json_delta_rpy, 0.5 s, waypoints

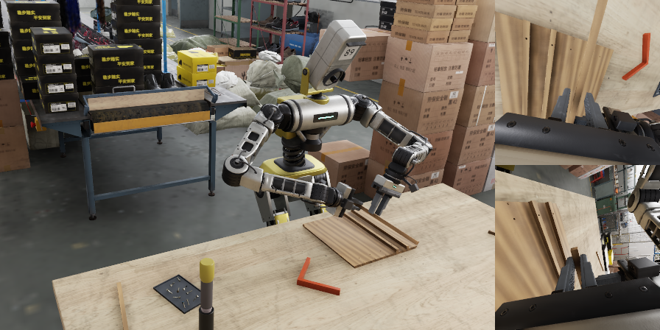R 381 -28 119, -1 91 -42, 0 42 91, 12. L 454 -13 128, 0 -42 -91, 0 -91 42, 27. Base. Camera 1479 -1127 897, -80 46 -39, 48 88 5

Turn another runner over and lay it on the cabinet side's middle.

{"right": {"position": {"x": 0.0, "y": -0.2, "z": -0.1}, "grip": 0.00}, "left": {"position": {"x": -0.4, "y": -2.2, "z": -4.4}, "rotation": {"roll": -0.1, "pitch": 0.0, "yaw": 0.0}, "grip": 0.01}}
